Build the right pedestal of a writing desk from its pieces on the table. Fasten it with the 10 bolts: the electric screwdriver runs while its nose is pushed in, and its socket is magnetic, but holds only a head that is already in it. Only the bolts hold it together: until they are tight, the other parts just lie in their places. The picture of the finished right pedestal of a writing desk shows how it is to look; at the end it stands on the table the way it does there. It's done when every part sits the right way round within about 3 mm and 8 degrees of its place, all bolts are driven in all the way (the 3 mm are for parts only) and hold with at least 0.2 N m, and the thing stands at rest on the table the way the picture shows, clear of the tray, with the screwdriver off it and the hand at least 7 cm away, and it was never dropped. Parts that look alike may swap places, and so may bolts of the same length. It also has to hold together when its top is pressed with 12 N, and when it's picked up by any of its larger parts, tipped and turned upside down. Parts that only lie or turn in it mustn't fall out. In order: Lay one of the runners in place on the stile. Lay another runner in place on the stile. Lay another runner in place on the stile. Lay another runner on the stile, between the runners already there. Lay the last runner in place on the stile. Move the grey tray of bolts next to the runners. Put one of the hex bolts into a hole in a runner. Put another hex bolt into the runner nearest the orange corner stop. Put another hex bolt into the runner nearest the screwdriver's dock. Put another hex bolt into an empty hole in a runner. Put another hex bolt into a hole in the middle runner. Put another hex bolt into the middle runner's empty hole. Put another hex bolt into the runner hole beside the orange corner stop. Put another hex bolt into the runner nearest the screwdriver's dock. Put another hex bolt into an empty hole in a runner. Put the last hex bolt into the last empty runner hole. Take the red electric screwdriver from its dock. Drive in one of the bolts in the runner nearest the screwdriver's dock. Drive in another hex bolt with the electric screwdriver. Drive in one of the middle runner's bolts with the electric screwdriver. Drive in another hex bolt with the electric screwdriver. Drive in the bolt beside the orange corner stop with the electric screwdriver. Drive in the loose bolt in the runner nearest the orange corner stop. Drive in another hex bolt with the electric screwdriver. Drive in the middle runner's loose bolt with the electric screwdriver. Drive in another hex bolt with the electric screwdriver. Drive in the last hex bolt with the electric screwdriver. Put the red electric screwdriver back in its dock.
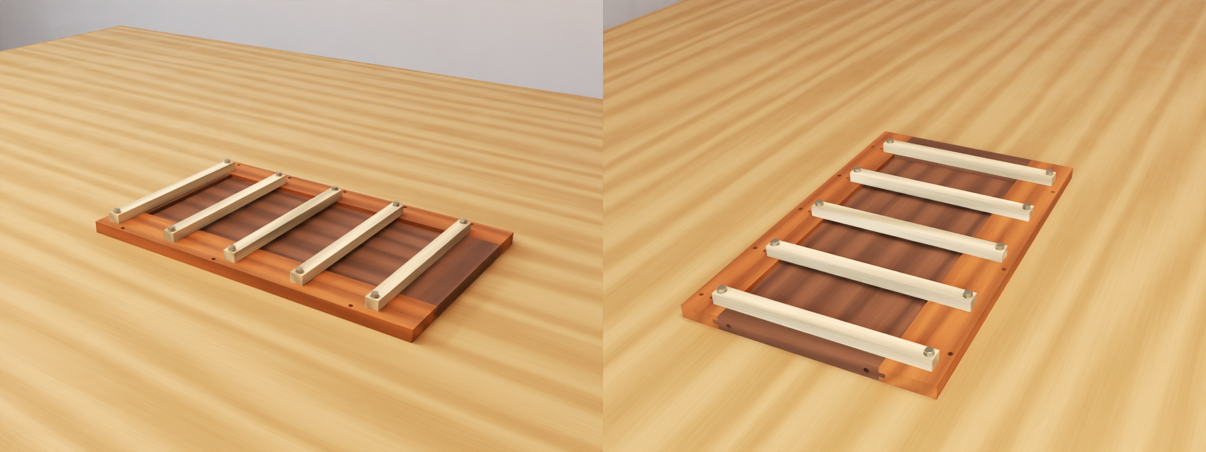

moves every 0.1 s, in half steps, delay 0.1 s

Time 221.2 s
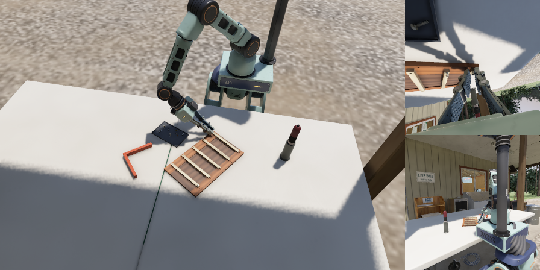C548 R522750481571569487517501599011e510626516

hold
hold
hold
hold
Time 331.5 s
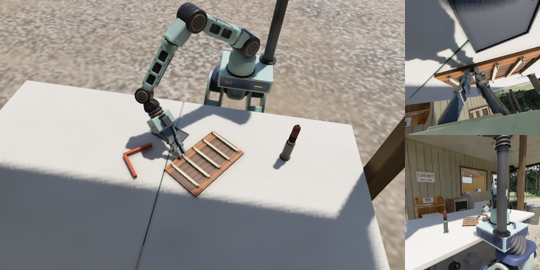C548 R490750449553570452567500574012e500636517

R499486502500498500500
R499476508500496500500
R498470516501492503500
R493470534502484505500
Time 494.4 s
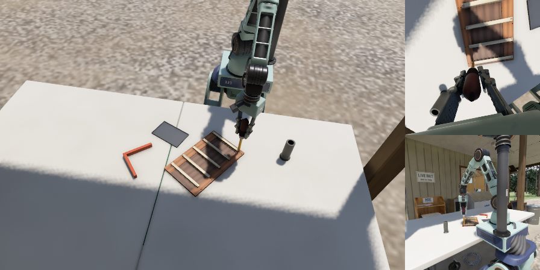C548 R553721452499600497421501561030e568601525

hold
hold
hold
hold
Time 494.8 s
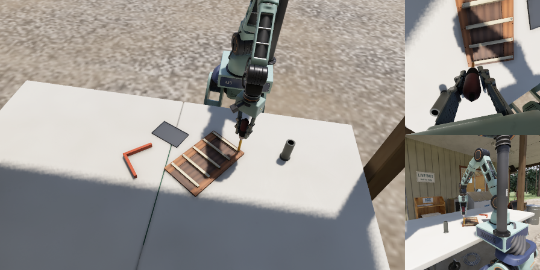C548 R553721452499600497421501561030e568601525

R500510500
hold
hold
hold
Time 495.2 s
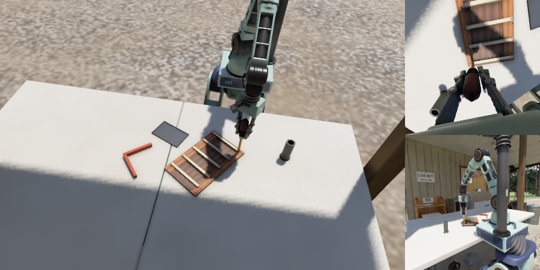C548 R553722452499600497421501561030e568601525

hold
R500510500
hold
R500508500
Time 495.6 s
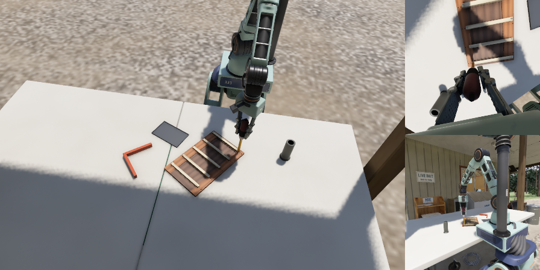C548 R553722452499600497421501561030e568601524

hold
hold
R499510502
hold
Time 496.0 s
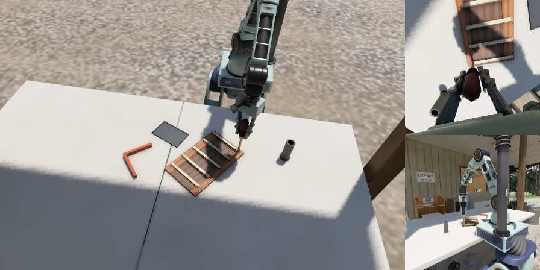C548 R553722452499600497421501561030e568601524

hold
R500508500
hold
hold
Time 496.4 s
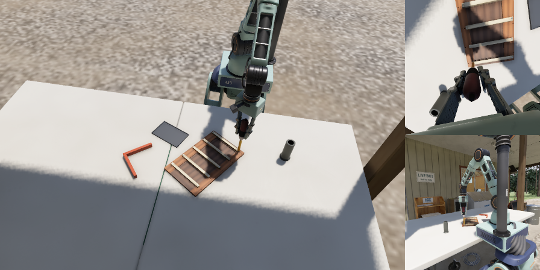C548 R553722452499600497421501561030e568601525

hold
R502510501
hold
hold
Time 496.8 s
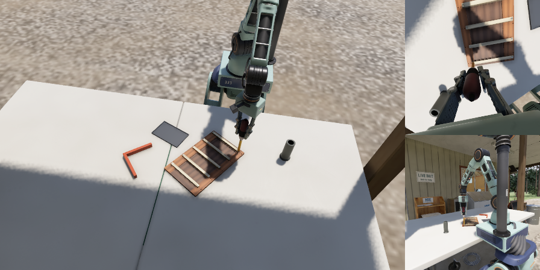C548 R553722452499600497421501561030e568601525

R500508500
hold
hold
hold
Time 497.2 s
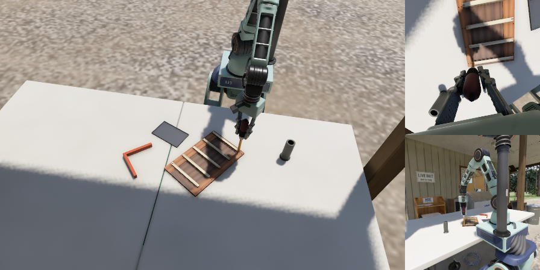C548 R553722452499600497421501561030e568601524

hold
hold
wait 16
R500504500
R500500500
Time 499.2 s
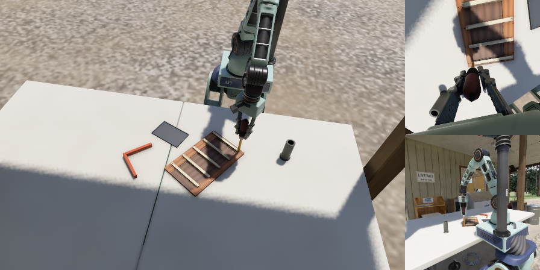C548 R553722452499600497421501561030e568601524

R499498502
R502498501
R505498498503500503500
R509498493507500509500
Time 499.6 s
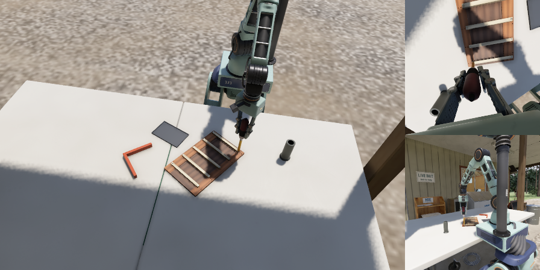C548 R553721452499600497421501561030e568601525

R515498489512500513500
R519500484513500516500
R522502483514500518500
R522502481516500519500
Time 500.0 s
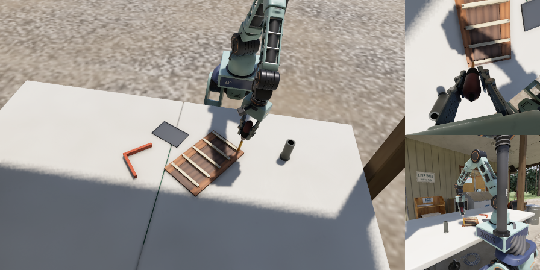C548 R556721450489599505422488561030e573604520

R523504479516498519500
R525508480517498522500
R522508483515500521500
R519508484514500518500
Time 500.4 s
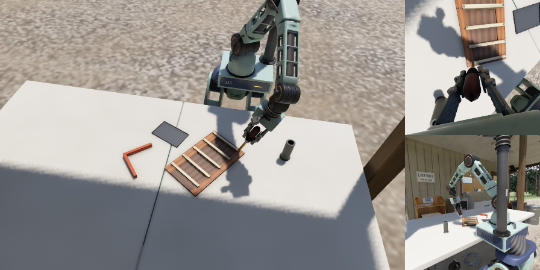C548 R562722446474595517424469558030e582612509

R516508487511498515500
R513506490508498512500
R507500494
R501494498
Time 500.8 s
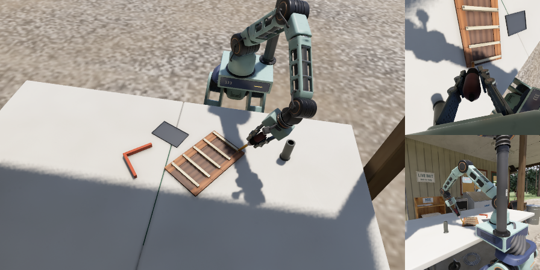C548 R565724443463589526429455554030e588620501

R503484499500500500500
R509478499
R518470503497500497500
R528462506493500491500
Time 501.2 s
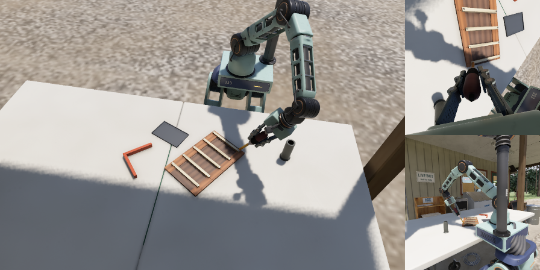C548 R566721442463589526429454554030e589619502

R537452510487502484500
R545448511484502481500
R548446514483500478500
R550448515483500478500
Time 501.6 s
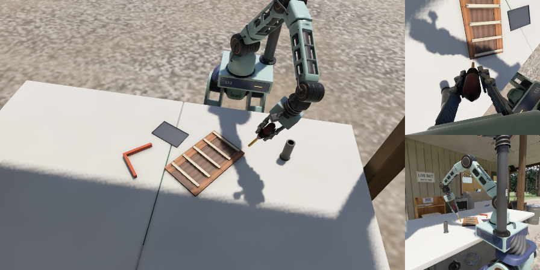C548 R574712444472594518425467558030e585611511

R550448515483500476500
R548452514485500477500
R551456511485502479500
R556460511486502482500
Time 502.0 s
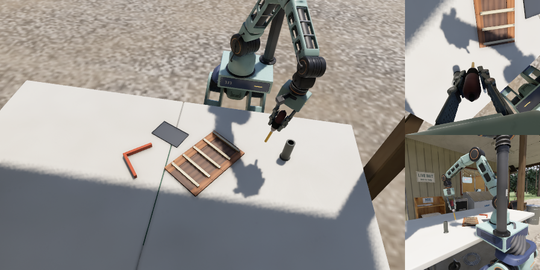C548 R584701448489599505421488560030e579603525

R564470507490500487500
R568480503495500492500
R565496497497500497500
R553508497
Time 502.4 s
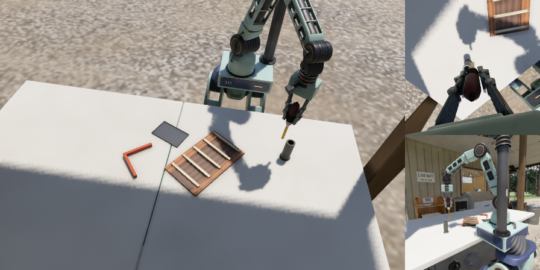C548 R597695449499600497421501562030e577600532

R533516498
R513516499
R504512500501500498500
R501508498
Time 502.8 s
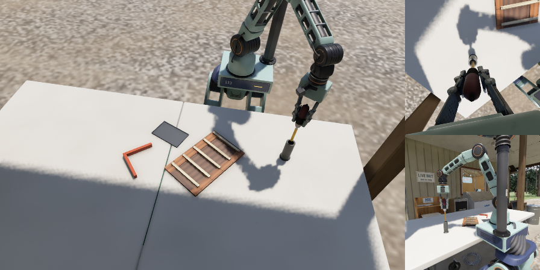C548 R605698449499600497421501561030e580601530

hold
hold
R499498502
hold
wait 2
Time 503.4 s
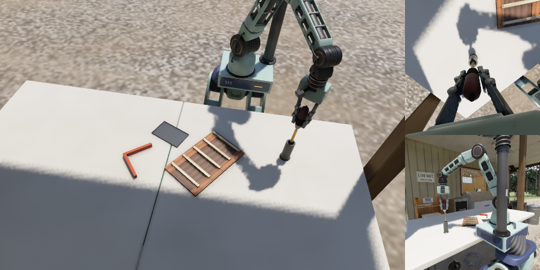C548 R606699449499600497421501561030e581601529

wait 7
R500502500
R500508500
R501520503
R501534503
R500546500e516508491
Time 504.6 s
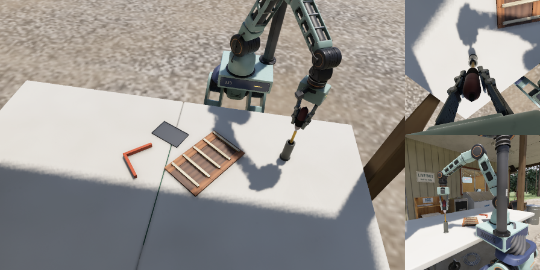C548 R606701449499600497421501561030e581602528

R500556500
R503560499
R501558498
R500548500
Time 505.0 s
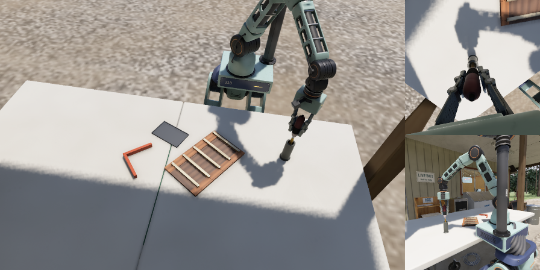C548 R606713449499600497421501561030e584604525

R500538500
R500528500
R500522500
R499514502
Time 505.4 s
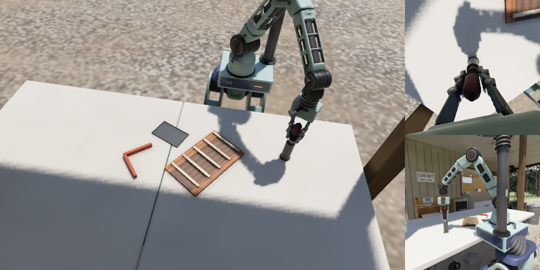C548 R606723448499600497421501562030e587606521

R498508499
R500504500
hold
hold
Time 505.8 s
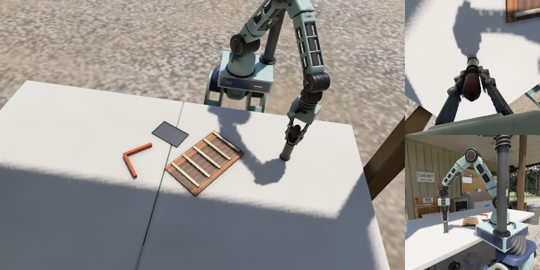C548 R606725449499600497421501561030e587607521

hold
hold
hold
hold
hold
hold
R500504500500500500540
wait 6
R500500500
